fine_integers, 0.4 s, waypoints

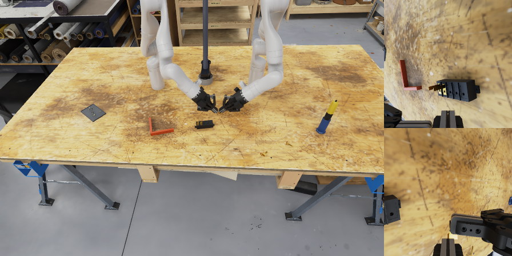R 445 65 139, 0 67 -74, -12 74 66, 0. L 426 114 123, 0 -74 -67, 1 67 -74, 0. Camera 1360 70 965, -68 -10 -73, -8 99 -5
44465,6537,13863,-1789,28869,11054,0,42590,11433,12342,107,28705,-12755,45

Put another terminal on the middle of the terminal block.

44461,6514,13889,-1773,28879,11048,0,42598,11450,12334,80,28699,-12729,1545
